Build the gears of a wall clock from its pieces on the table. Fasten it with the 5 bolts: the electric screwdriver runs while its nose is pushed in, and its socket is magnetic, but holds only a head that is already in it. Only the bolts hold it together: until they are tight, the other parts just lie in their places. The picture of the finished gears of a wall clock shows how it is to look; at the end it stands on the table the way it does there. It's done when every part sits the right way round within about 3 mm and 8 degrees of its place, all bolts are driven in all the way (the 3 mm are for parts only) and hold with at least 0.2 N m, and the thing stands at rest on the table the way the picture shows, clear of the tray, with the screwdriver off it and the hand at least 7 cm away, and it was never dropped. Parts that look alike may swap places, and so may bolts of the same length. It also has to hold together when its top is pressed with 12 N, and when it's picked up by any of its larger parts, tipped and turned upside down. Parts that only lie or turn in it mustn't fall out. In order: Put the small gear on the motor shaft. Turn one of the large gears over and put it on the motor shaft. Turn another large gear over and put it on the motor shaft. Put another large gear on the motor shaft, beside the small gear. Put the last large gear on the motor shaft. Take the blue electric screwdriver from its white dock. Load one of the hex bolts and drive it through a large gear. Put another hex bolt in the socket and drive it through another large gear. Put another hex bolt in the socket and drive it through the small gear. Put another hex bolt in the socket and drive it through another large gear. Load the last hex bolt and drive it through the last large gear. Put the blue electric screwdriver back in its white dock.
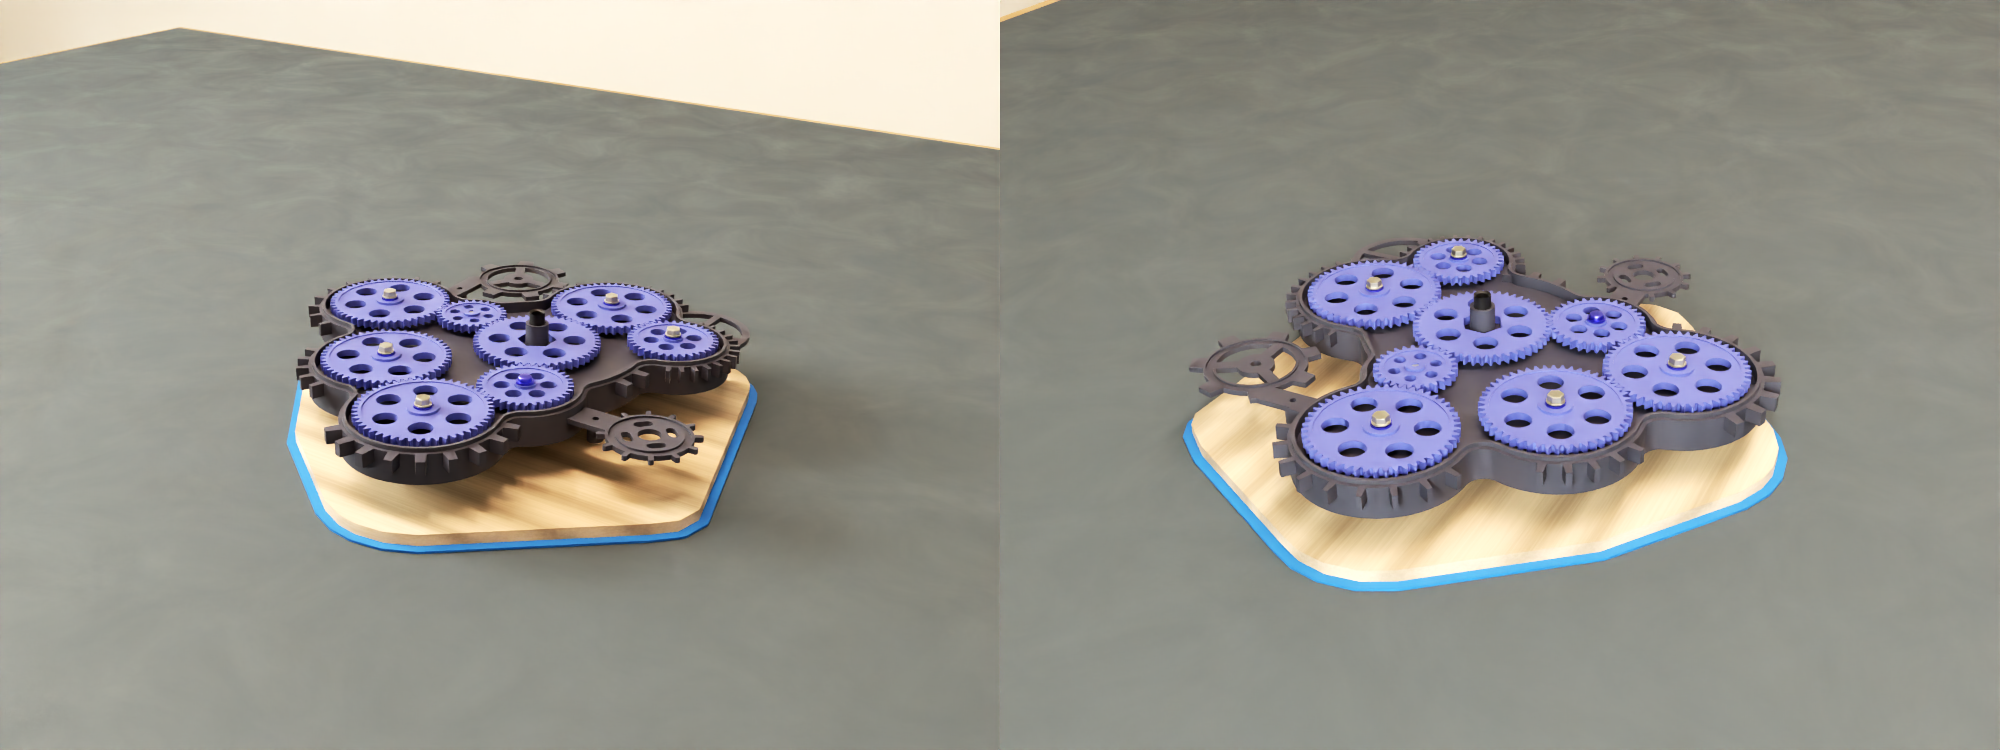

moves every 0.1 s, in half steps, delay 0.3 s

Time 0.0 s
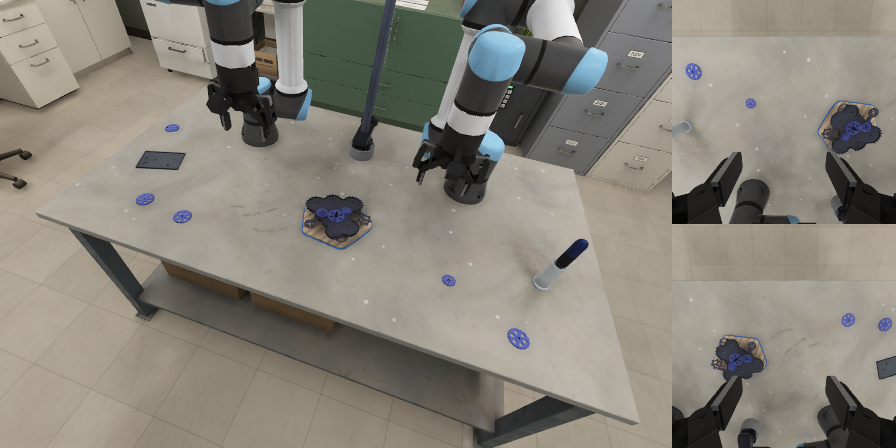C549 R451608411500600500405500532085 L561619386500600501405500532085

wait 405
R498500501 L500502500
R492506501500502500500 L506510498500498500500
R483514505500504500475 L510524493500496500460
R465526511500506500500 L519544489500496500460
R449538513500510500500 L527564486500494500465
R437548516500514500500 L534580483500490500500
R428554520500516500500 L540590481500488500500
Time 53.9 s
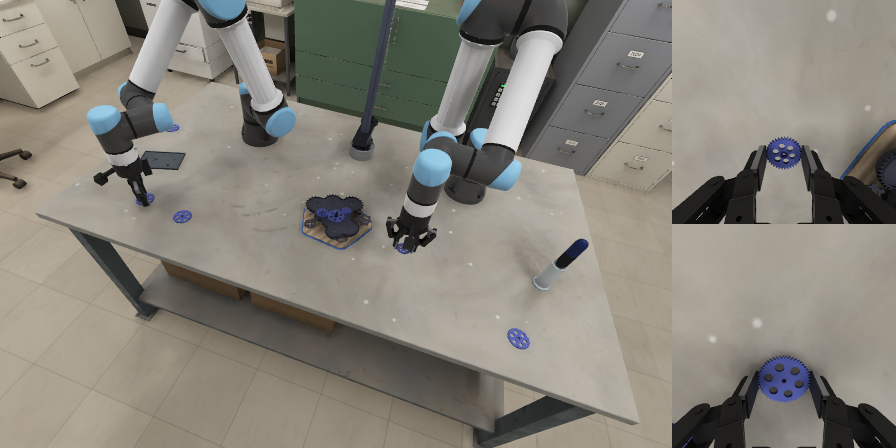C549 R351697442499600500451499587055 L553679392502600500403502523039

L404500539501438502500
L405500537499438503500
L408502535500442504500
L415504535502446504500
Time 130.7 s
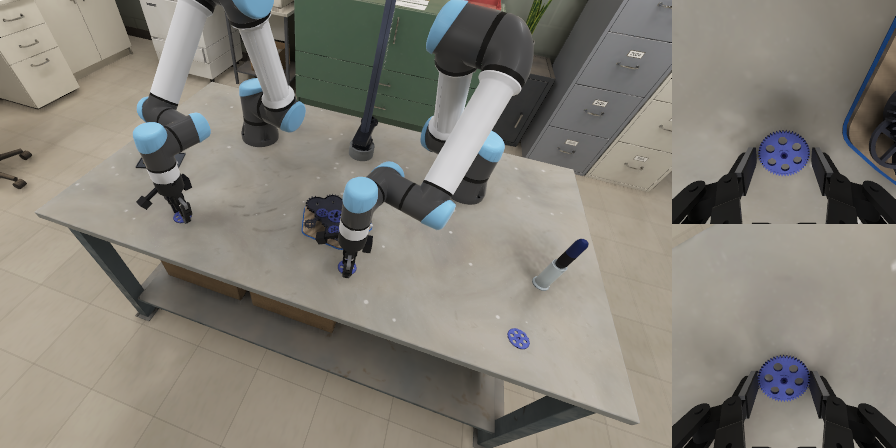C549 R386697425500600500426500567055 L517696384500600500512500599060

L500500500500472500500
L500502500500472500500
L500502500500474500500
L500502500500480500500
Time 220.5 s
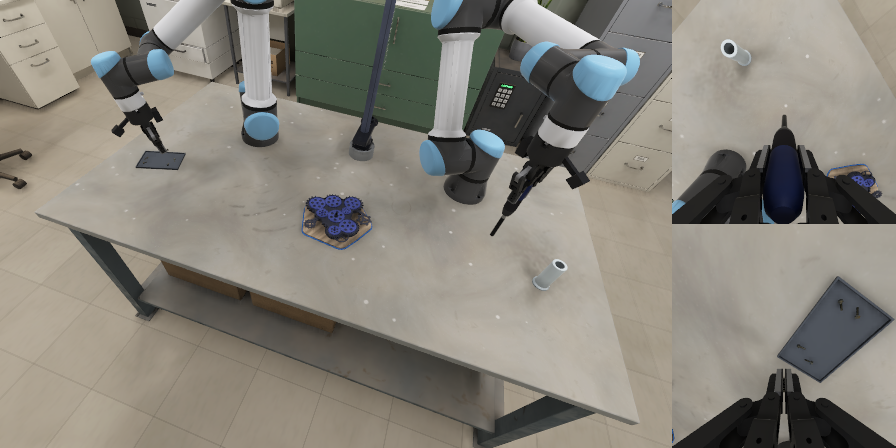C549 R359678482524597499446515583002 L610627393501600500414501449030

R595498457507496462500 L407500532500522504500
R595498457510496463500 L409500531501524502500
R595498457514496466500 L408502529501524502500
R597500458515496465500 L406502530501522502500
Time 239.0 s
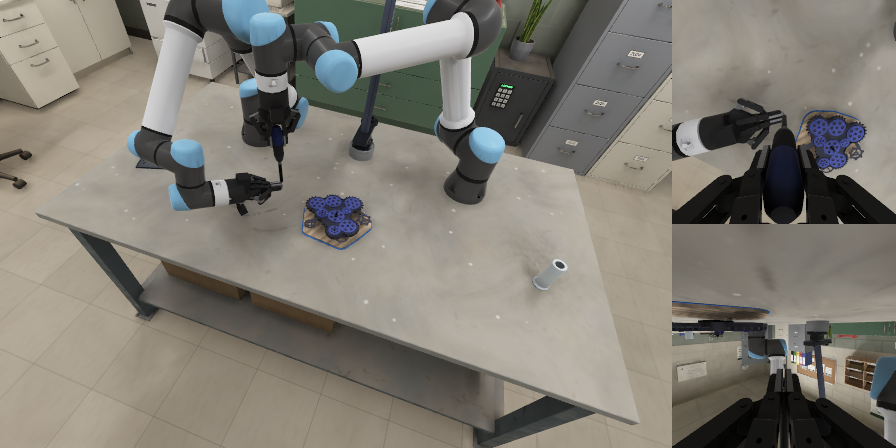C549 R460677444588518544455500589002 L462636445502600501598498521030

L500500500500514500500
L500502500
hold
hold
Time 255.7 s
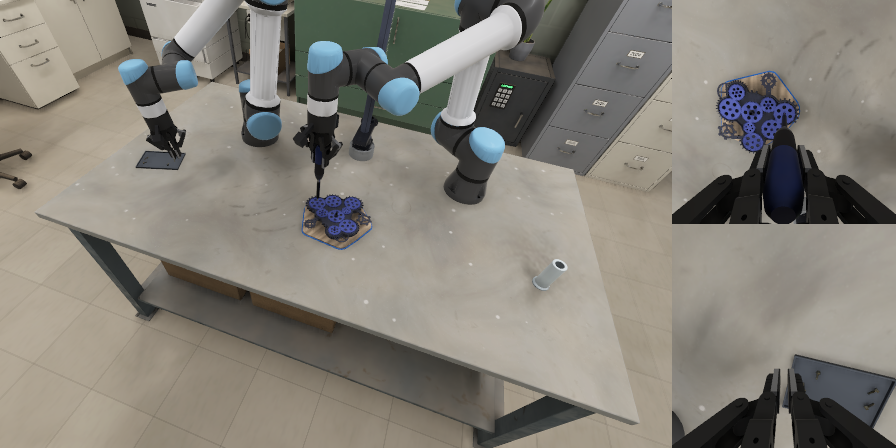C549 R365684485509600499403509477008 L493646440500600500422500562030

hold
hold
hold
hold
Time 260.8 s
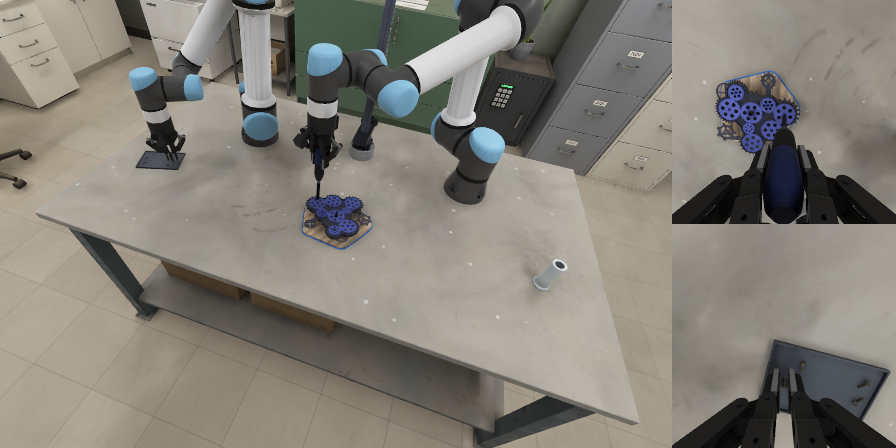C549 R359693491500600500404500472008 L493648440500600500422500562030

hold
L500500500
hold
hold
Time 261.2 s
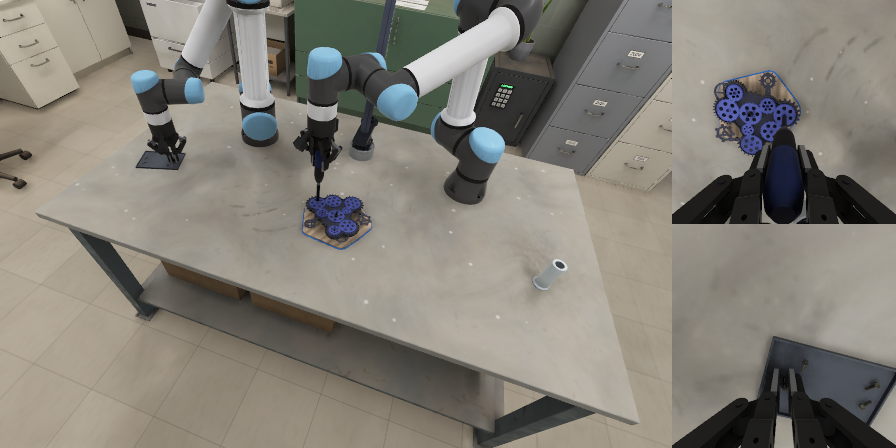C549 R359695492500600500404500472008 L493649440500600500422500562030

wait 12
L500500500
L500504500
L500508500
L500510500
L500508500
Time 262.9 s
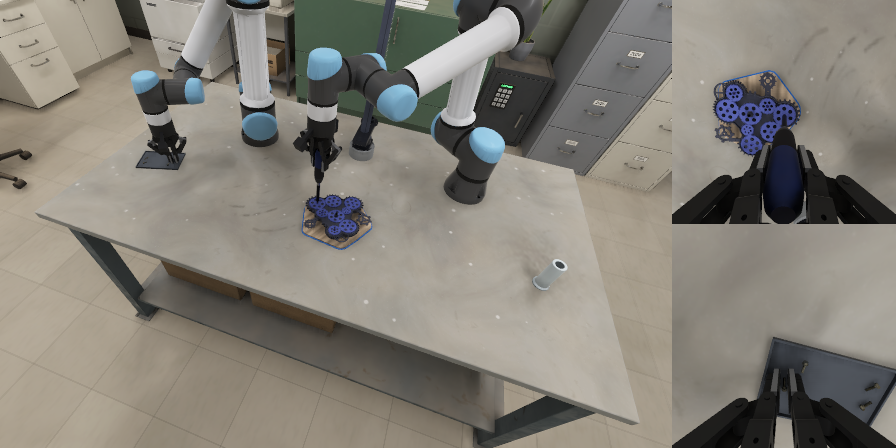C549 R359695492500600500404500472008 L493650440500600500422500562030

L499508498
hold
L502506499
L503506501
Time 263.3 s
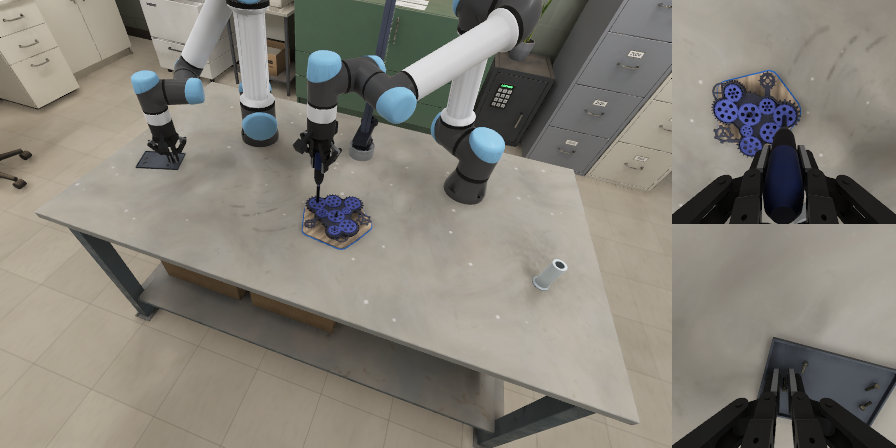C549 R359695492500600500404500472008 L493651440500600500422500562030

L503506503
hold
L499506503
hold
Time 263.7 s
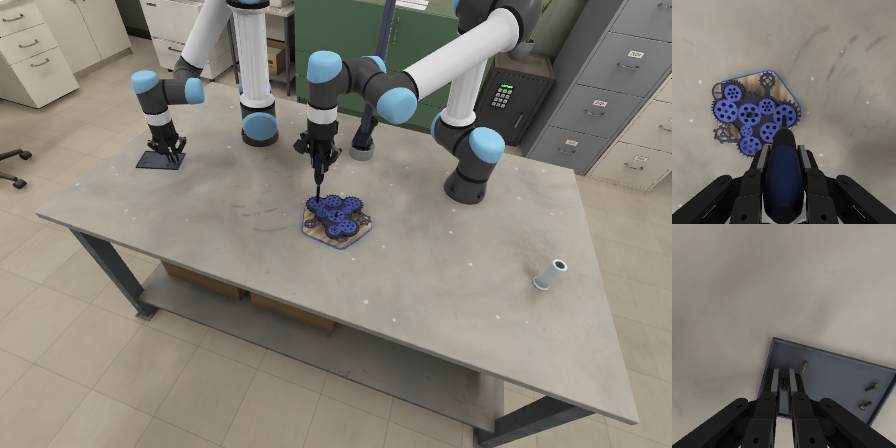C549 R359695492500600500404500472008 L493651440500600500422500562030

L498508501
L497508499
L499506498
hold
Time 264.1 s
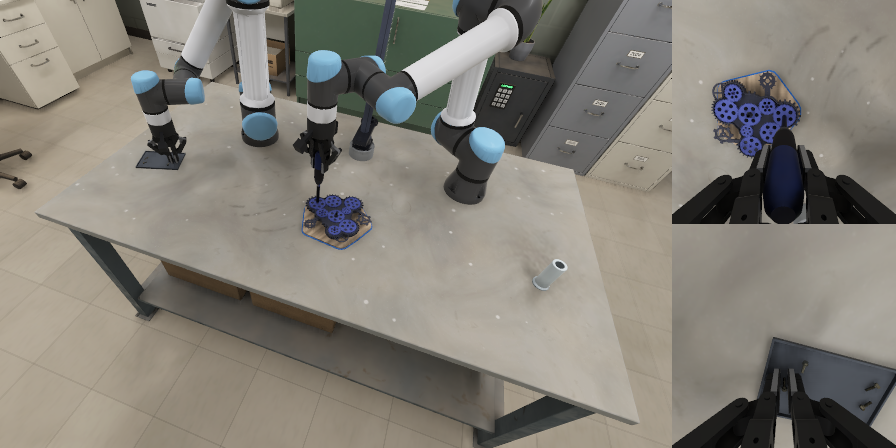C549 R359695492500600500404500472008 L493651440500600500422500562030

L503506501
hold
hold
hold
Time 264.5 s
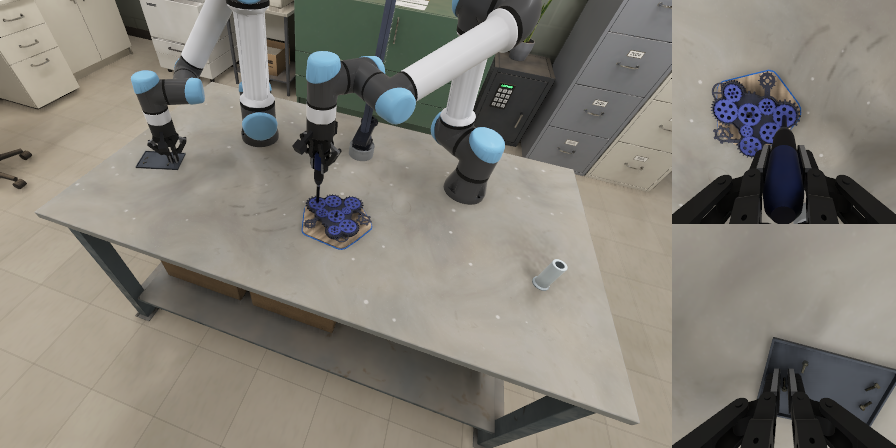C549 R359695492500600500404500472008 L493652440500600500422500562030

hold
hold
L500506500
hold
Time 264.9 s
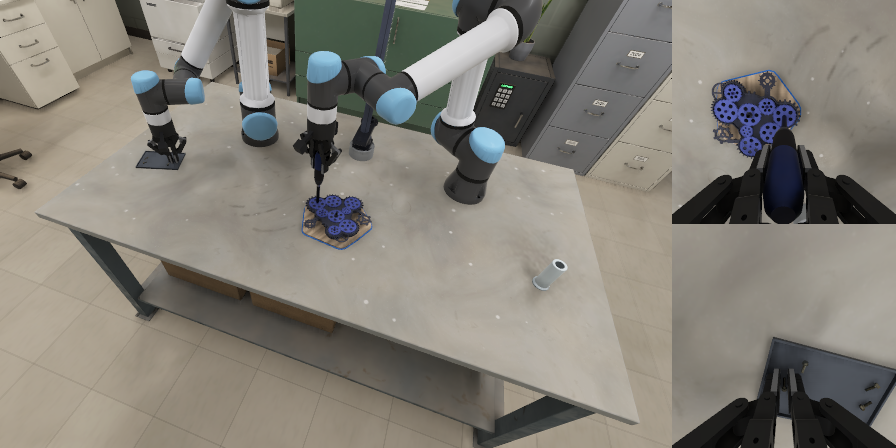C549 R359695492500600500404500472008 L493652440500600500422500562030

hold
R500502500500500500503 L500508500
R500502500500500500503
hold
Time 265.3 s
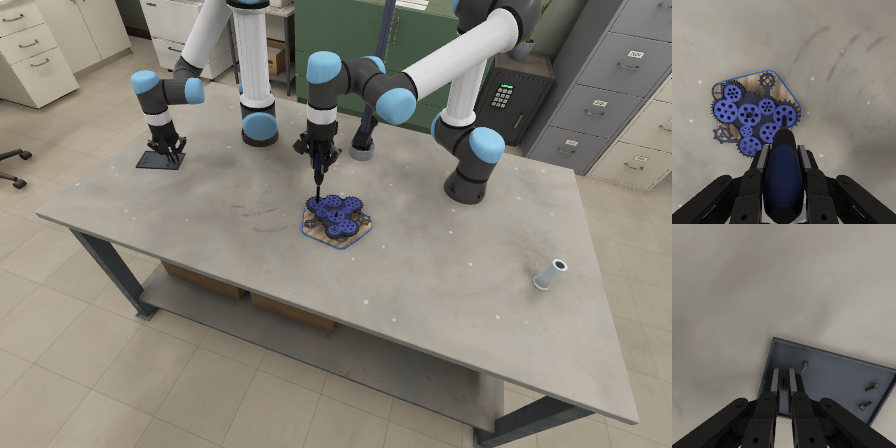C549 R359695492500600500404500472008 L493652440500600500422500562030

R500500500500500500496
hold
hold
hold
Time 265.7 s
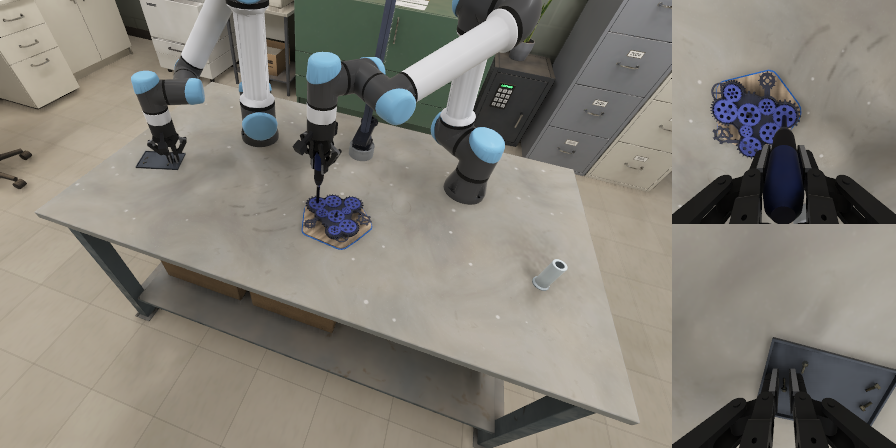C549 R359695492500600500404500472008 L493652440500600500422500562030

hold
R500500500500498500497
L501508502
hold
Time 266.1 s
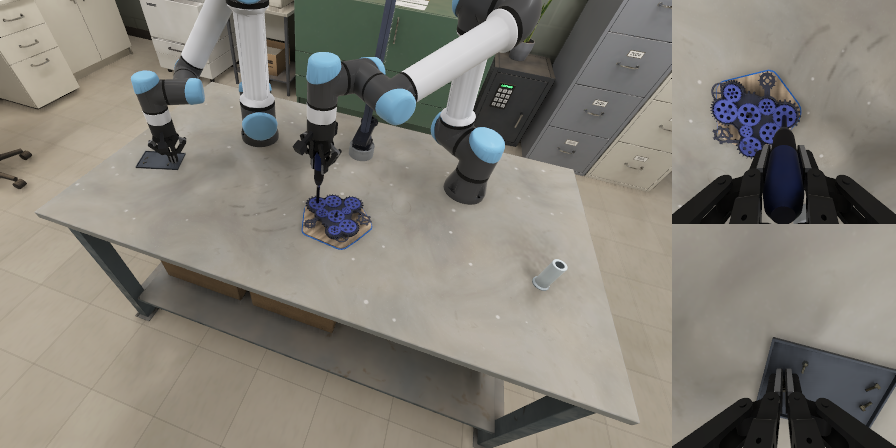C549 R359695492500600500404500472002 L493652440500600500422500562030

L500506500
hold
hold
hold
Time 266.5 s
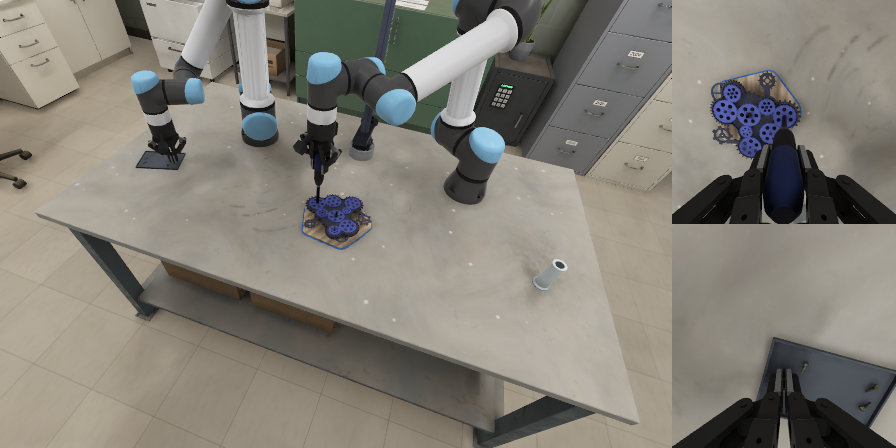C549 R359695492500600500404500471002 L493652440500600500422500562030

hold
hold
hold
hold
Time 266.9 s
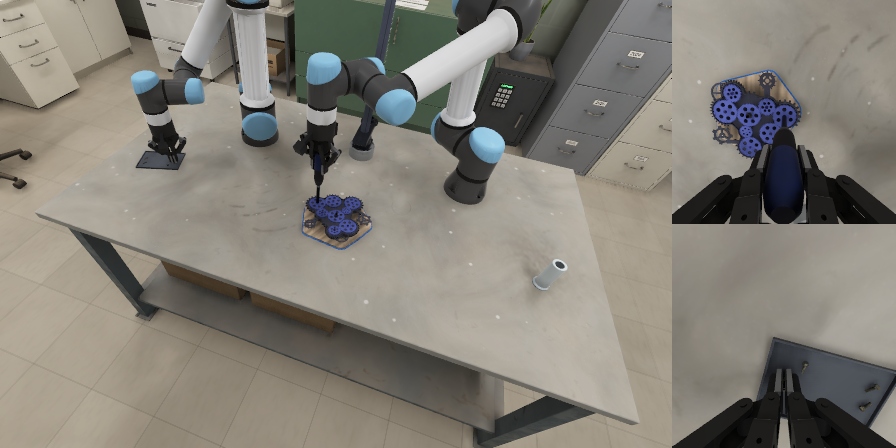C549 R359695492500600500404500471002 L493652440500600500422500562030

L500506500
hold
hold
L500506500
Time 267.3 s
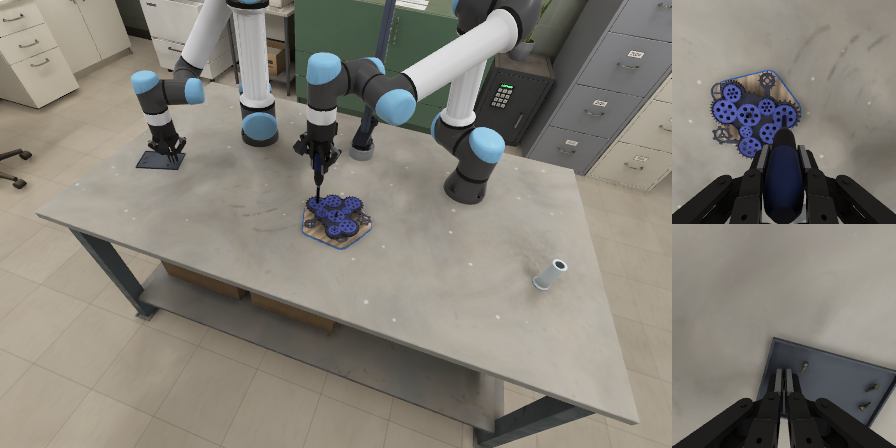C549 R359695492500600500404500471002 L493652440500600500422500562030

hold
hold
hold
hold
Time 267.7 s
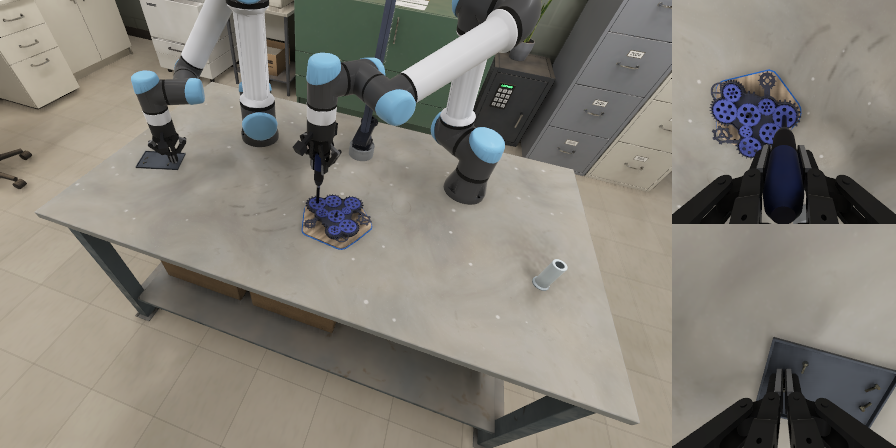C549 R359695492500600500404500471002 L493652440500600500421500562030

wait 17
R500496500
R500492500
R504482498499502498500
R508470494500504496500 L501506502
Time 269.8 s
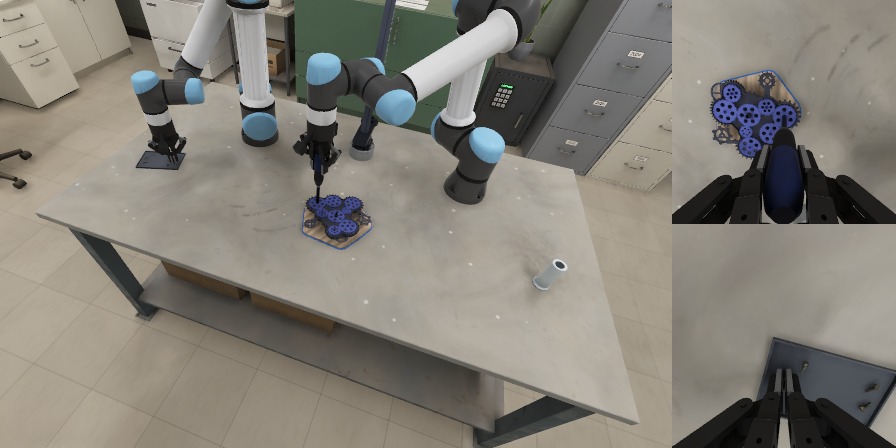C549 R359695492500600500404500471002 L493652440500600500422500562030

R518456486500506491500
R531448476499510483500
R545446463500516476500 L500506500
R557452451504520468500
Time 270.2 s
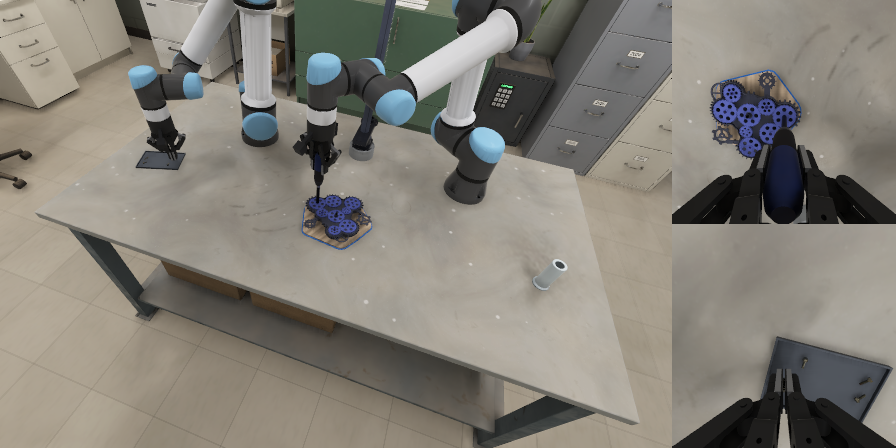C549 R360690491502600500404502473002 L493653440500600500422500562030

R566464445506522465500
R574478440510524463500
R581490441516526461500
R585496444520526461500
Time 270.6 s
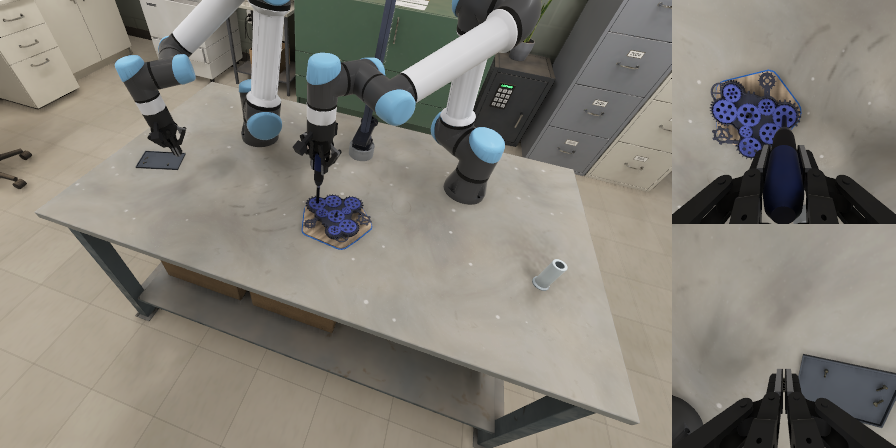C549 R373678480523597500403523488002 L493653440500600500422500562030

R587498449523526462500
R591498454527526462500
R594498459532524464500
R594500466538524466500
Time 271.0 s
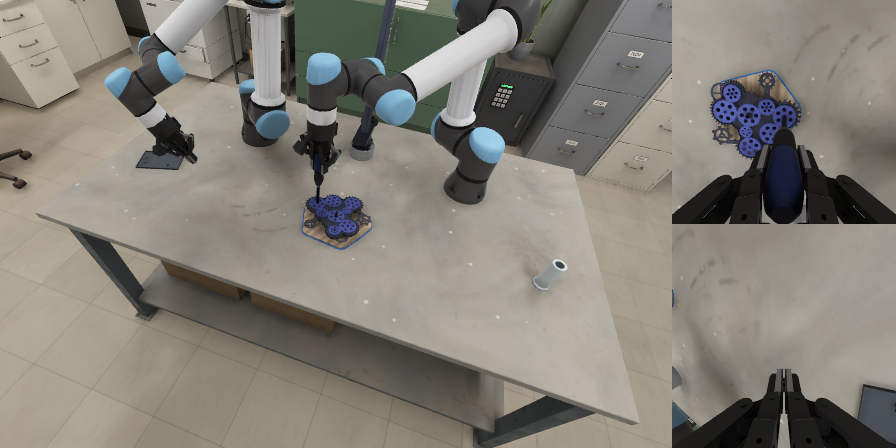C549 R391676468549587507413548511002 L493653440500600500422500562030

R592500471542522471500
R590500472545522472500
R589498470548520475500
R587498464551518478500
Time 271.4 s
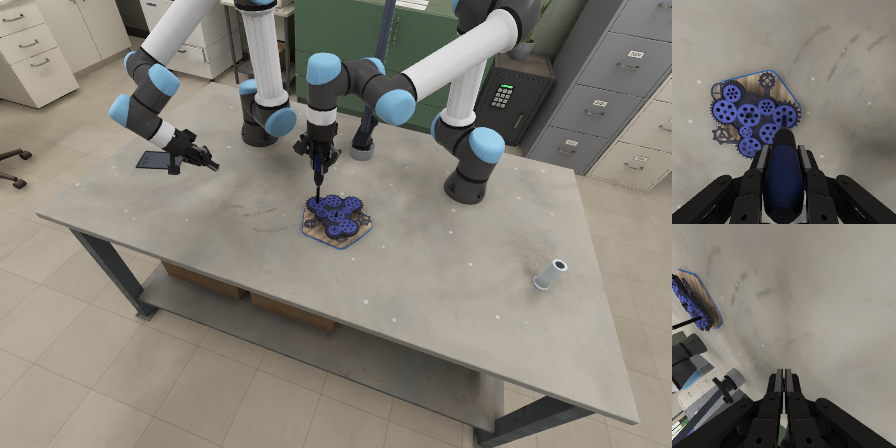C549 R409676461567572517428559537002 L493653440500600500422500562030

R584500462555516481500
R585500459558514484500
R584502457560512487500
R581504456561510491500
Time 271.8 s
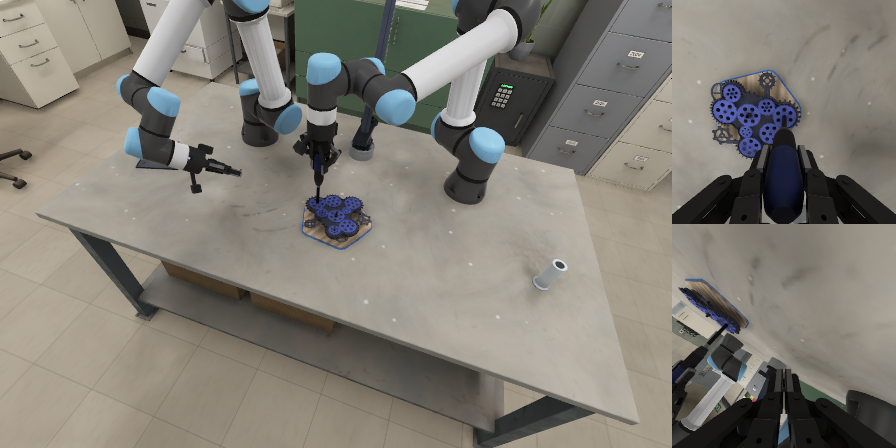C549 R428676454580551530444549567002 L493653440500600500422500562030

R576506465556508493500
R573508477545506494500
R559508490531506495500
R546506500519504498500
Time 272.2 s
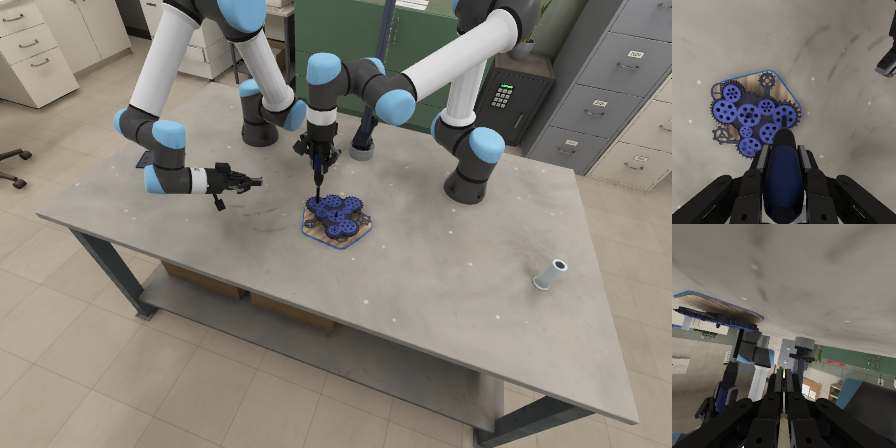C549 R447676445586529542452517586002 L493653440500600500422500562030

R531504506
R520502506
hold
R503500501
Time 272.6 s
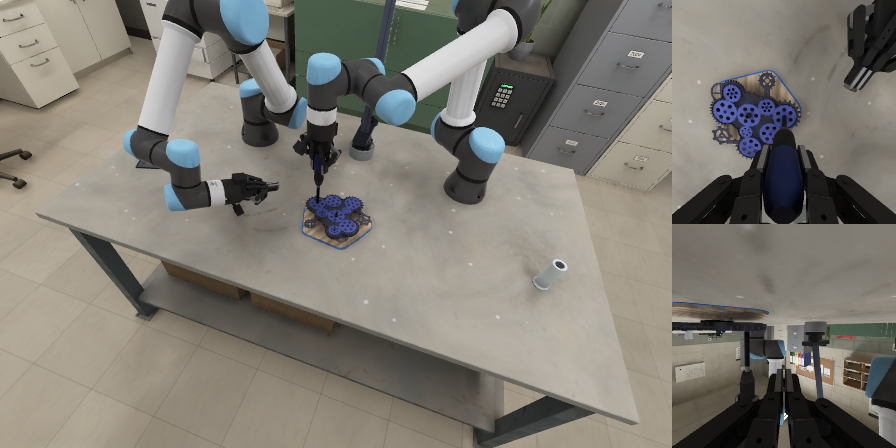C549 R459677444587518545454500589002 L493653440500600500422500562030

hold
hold
hold
hold
hold
